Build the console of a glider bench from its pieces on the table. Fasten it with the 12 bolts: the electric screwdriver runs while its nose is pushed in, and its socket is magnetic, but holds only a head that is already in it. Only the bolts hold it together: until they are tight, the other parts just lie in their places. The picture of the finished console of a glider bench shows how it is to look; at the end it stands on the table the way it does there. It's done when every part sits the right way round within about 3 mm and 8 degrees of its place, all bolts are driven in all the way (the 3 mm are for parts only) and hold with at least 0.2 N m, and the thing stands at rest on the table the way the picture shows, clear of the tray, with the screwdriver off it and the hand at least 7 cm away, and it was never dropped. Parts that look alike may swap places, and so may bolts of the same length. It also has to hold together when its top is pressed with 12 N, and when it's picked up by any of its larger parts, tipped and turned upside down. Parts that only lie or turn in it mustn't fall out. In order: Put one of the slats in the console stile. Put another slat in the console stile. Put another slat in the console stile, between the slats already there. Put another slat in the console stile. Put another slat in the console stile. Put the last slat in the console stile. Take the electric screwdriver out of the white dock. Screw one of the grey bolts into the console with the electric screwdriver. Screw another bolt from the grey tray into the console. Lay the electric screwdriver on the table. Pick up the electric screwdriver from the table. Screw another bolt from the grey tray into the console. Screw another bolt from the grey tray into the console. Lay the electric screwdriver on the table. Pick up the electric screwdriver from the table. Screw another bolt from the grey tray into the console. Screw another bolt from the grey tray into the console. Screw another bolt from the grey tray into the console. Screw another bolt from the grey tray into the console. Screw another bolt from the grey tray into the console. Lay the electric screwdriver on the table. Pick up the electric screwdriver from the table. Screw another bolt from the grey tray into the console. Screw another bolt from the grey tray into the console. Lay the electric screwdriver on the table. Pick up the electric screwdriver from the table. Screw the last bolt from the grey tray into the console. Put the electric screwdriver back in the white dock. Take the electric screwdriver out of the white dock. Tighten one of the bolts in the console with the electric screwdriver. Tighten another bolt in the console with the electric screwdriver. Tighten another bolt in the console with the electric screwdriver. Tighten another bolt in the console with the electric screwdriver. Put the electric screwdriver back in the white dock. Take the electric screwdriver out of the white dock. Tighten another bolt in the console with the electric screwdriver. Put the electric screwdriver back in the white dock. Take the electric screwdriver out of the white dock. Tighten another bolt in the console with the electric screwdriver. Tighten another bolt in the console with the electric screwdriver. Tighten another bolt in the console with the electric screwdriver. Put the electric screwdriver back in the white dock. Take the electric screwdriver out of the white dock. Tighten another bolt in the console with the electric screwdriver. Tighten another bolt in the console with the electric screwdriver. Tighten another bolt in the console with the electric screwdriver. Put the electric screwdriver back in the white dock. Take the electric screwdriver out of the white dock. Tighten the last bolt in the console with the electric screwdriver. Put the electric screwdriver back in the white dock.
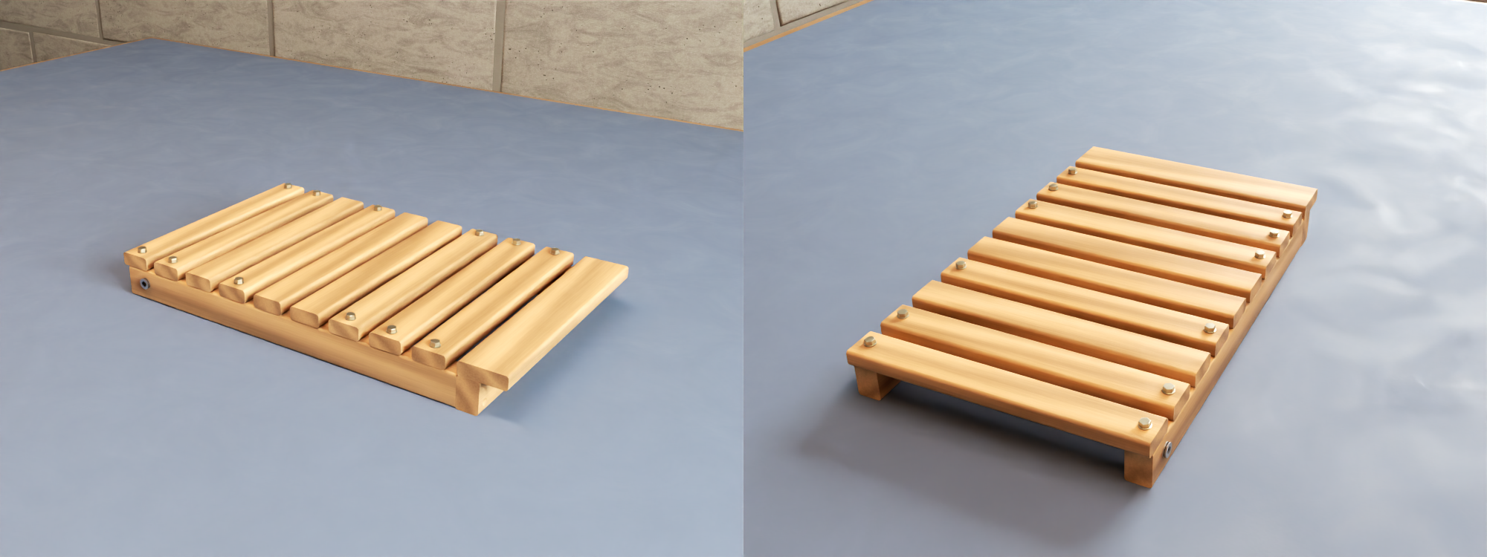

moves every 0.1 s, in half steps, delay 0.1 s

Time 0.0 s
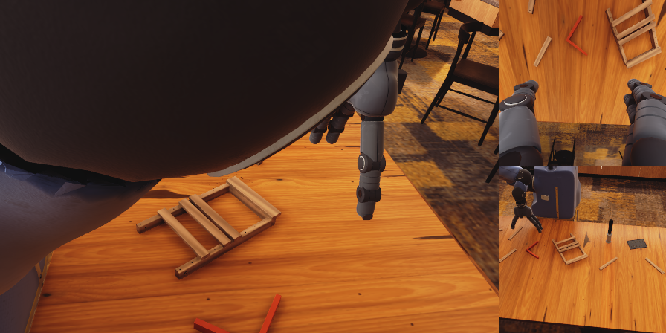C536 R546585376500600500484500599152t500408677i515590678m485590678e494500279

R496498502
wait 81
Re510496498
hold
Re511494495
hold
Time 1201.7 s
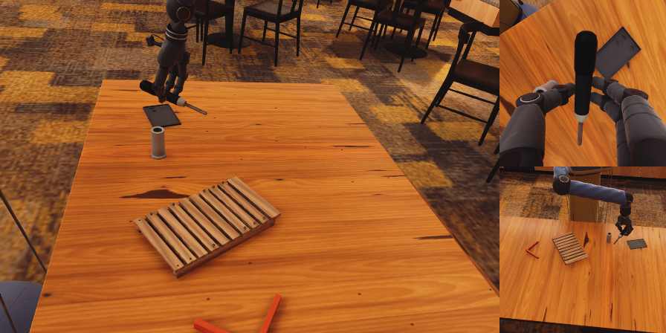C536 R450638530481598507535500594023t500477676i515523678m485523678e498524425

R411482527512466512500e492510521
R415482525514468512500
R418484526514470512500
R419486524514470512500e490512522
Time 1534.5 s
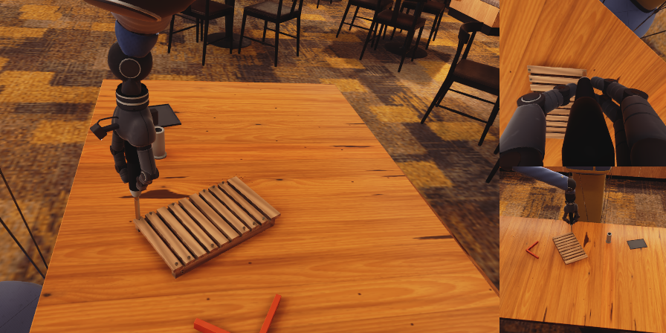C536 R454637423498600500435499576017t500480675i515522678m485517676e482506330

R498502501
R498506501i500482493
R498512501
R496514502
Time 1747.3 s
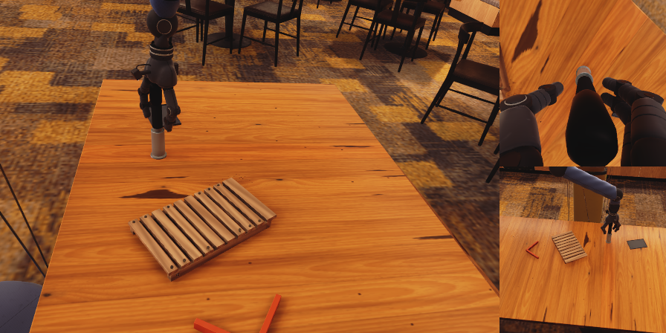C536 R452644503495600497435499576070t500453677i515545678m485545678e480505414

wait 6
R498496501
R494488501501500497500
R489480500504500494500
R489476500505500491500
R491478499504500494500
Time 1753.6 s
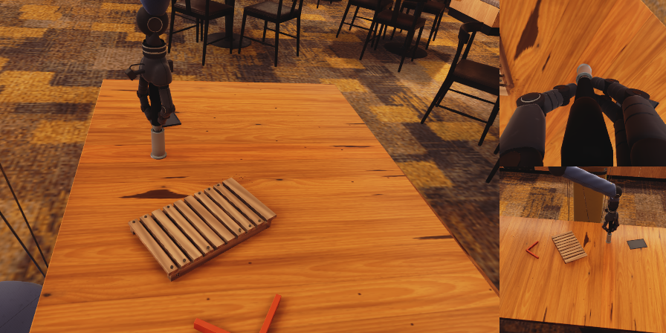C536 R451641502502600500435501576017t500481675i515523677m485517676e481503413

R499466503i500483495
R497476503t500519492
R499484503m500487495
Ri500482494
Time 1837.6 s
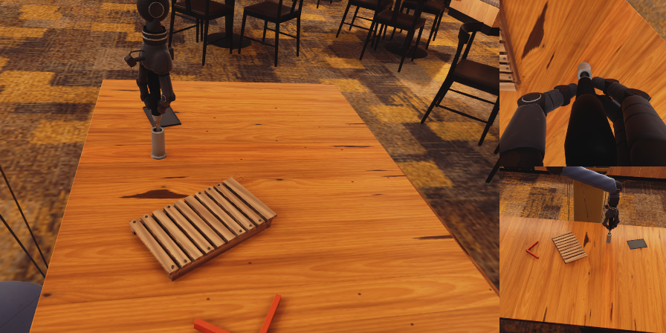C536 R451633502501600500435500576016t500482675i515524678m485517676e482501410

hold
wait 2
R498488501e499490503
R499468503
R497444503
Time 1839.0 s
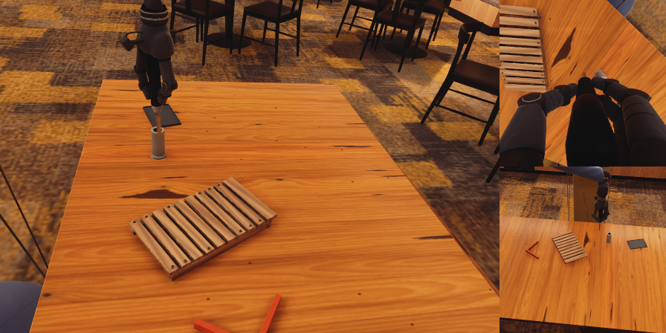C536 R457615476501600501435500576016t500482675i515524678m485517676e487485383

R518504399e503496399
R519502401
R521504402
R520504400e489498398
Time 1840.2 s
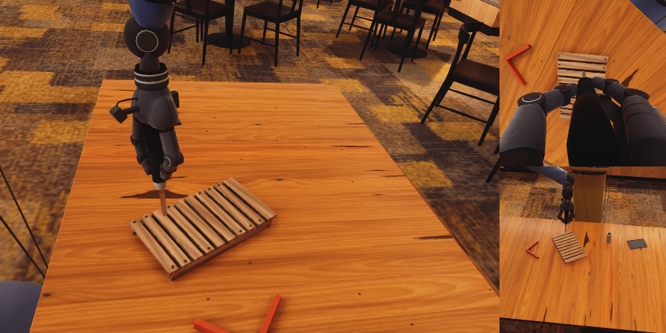C536 R469626413509599490435514575016t500482675i515524678m485517676e482486332

R502536434484500487500e502518506
R501530445485500489500
R500522465490500491500
R499512483493500494500
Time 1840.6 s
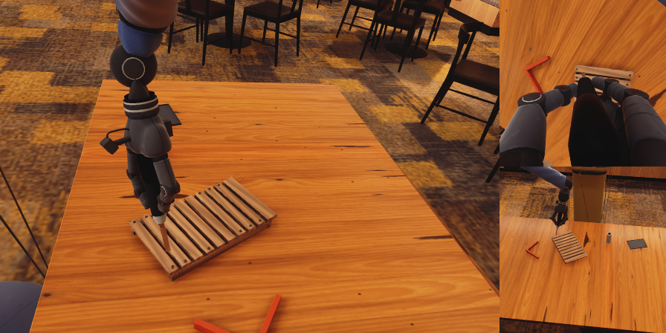C536 R470634400517597481437526573016t500482675i515524678m485517676e482489333

R498502494
hold
hold
hold
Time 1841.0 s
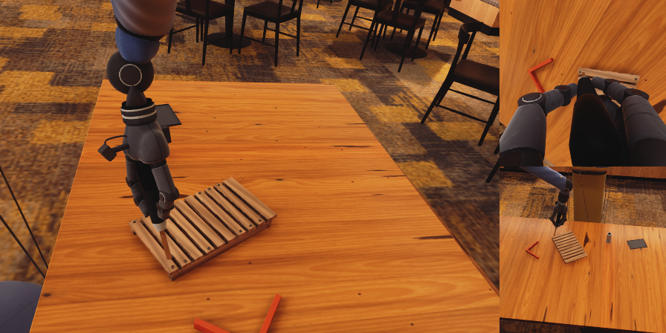C536 R470635399518596479437528573016t500482675i515524678m485517676e483490334

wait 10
Ri500479492
hold
hold
hold
hold
Rt500517493
hold
hold
hold
hold
hold
hold
R498496501m500489496
R504498498502500504500
R510502493501502506500
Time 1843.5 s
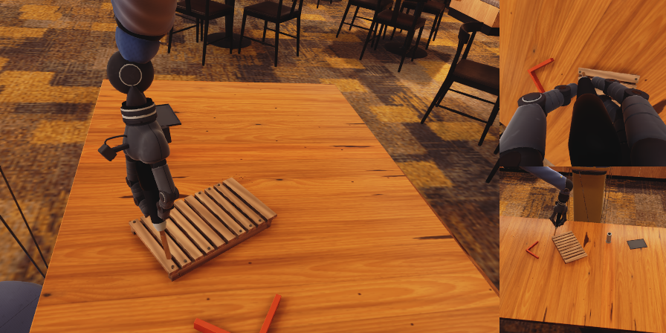C536 R470635399518596479437528573016t500482675i515524678m485517676e483490334

R513502490501502506500
R512502493500500504500
R507498497
R501496502
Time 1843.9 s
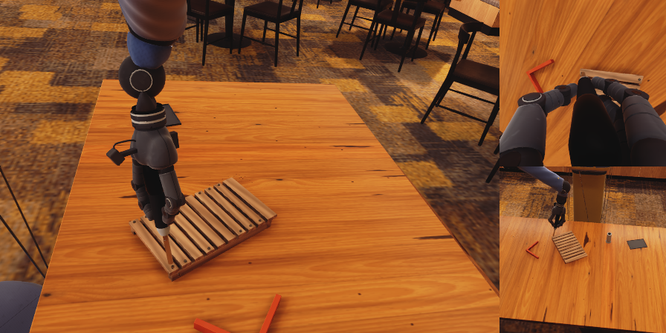C536 R473636397514597479437525573016t500482675i515524678m485517676e482491330

hold
R496496502
hold
hold
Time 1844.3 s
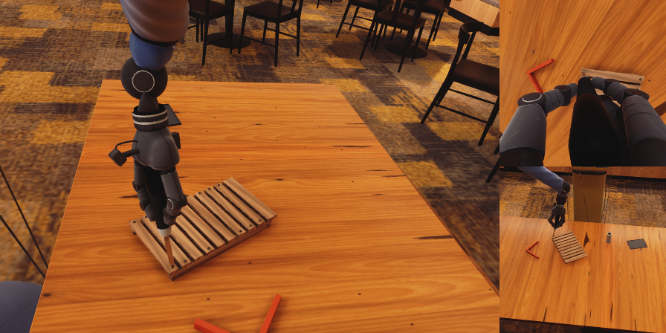C536 R473636397514597479437525573016t500482675i515524678m485517676e482491330

hold
R497498503
R497502503
R498504501
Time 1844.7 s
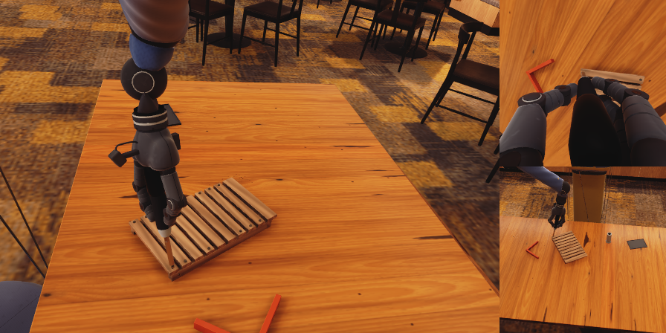C536 R473637397514597479437525573016t500482675i515524678m485517676e482491330

hold
R499500498
R500500496
R502500495t500516493
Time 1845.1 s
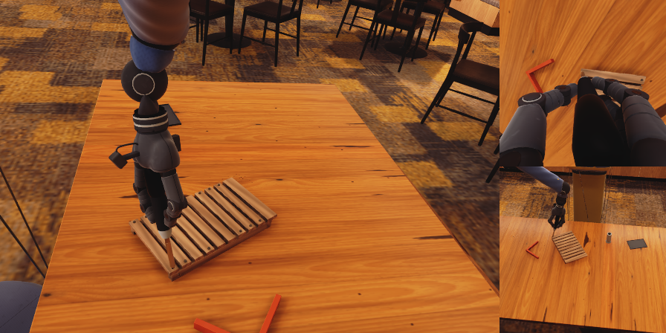C536 R474637397514597479437525573016t500482675i515524678m485517677e482492330

R502500495
R501500497
R504500494504500505500
R513498484514500513500e469498417
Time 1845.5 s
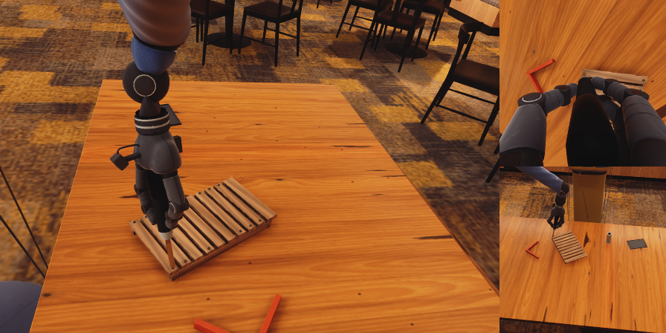C536 R475637395512597480436523574016t500482675i515524678m485517676e480491326

R521496472524502520500
R525496468527502523500
R523496473526500520500e443526387
R511498489515500511500e461534430
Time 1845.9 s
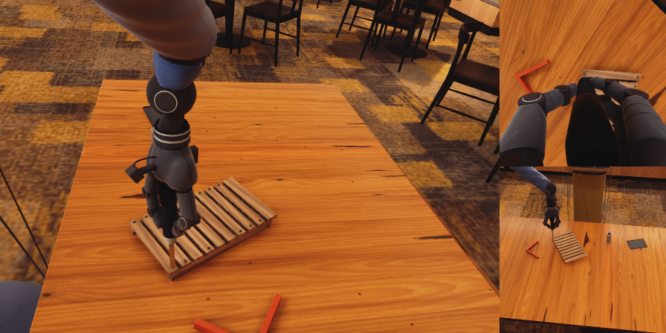C536 R479637391499600496435502576016t500482675i515524678m485516676e472491307

Rm500490496
hold
R497496503
hold
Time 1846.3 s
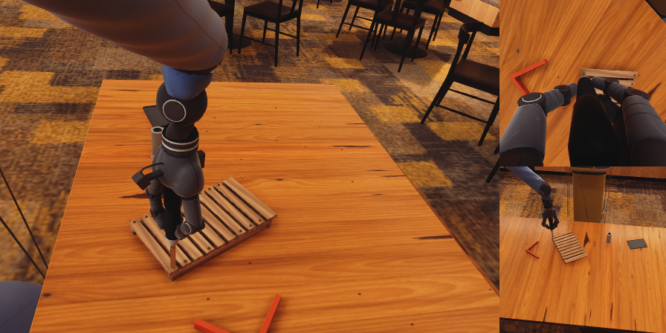C536 R480637390496600500435497576016t500482675i515524678m485516676e468495299

hold
hold
hold
hold
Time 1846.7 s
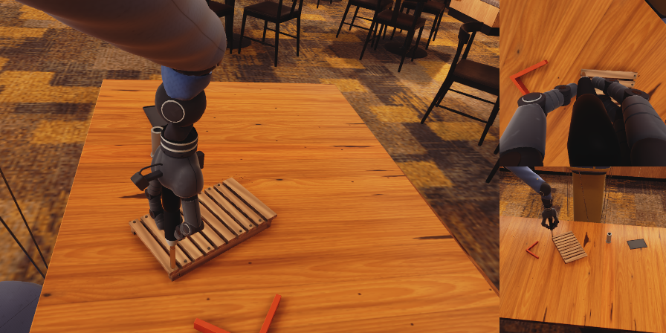C536 R480637389496600500435497576016t500482675i515524678m485516676e467495298

hold
hold
hold
hold
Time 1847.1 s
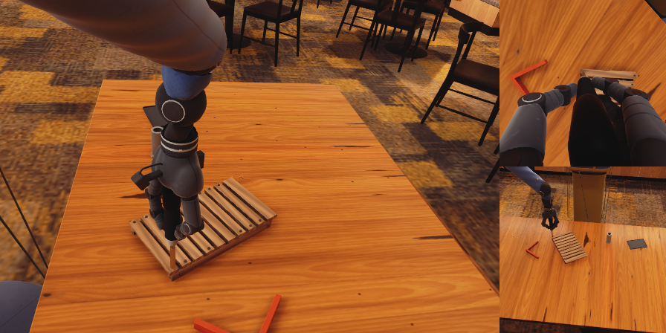C536 R480637390496600500435497576016t500482675i515524678m485516676e468495299

hold
hold
hold
hold
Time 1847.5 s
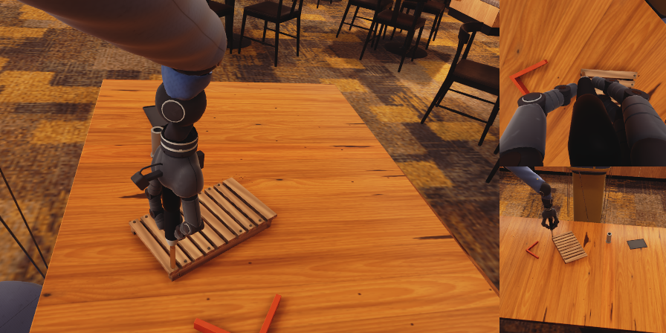C536 R480637390496600500435497576016t500482675i515524678m485516676e468495299

hold
hold
hold
hold
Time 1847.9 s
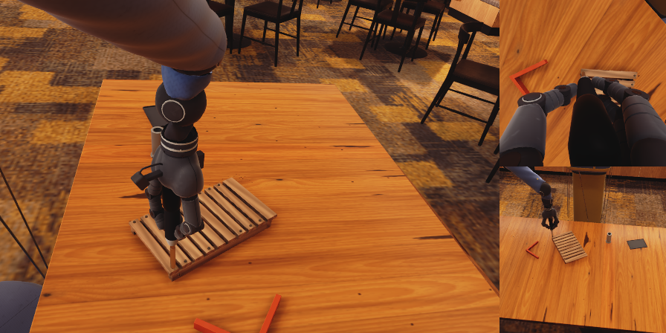C536 R480637390496600500435497576016t500482675i515524678m485516676e468495299

hold
Ri500479492
hold
hold
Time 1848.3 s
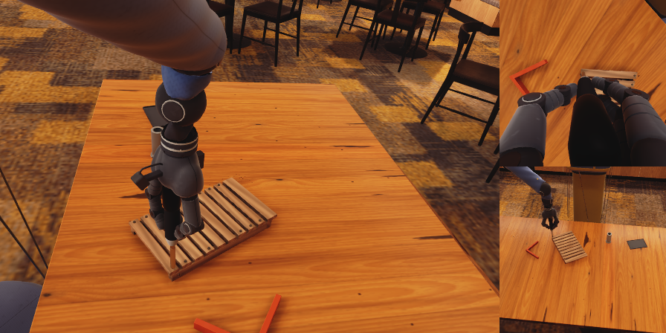C536 R480637390496600500435497576016t500482675i515524678m485516676e468495299

hold
hold
hold
hold
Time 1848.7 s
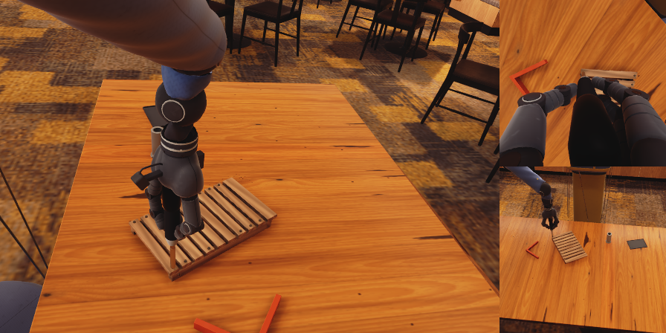C536 R480637390496600500435497576016t500482675i515524678m485516676e468495299

hold
hold
hold
hold
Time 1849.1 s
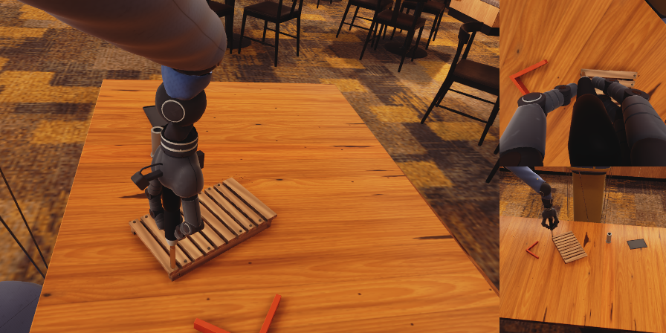C536 R480637390496600500435497576016t500482675i515524678m485516676e468495299

hold
hold
hold
hold
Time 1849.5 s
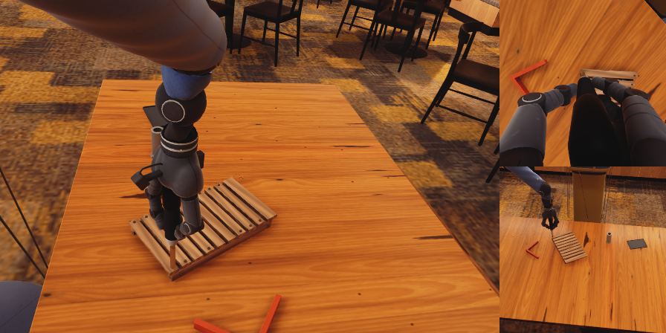C536 R480637390496600500435497576016t500482675i515524678m485516676e468495299

hold
hold
hold
hold
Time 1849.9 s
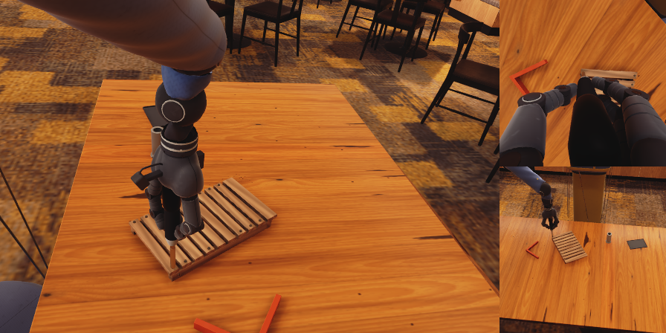C536 R480637390496600500435497576016t500482675i515524678m485516676e468495299

Rm500491497
hold
hold
hold
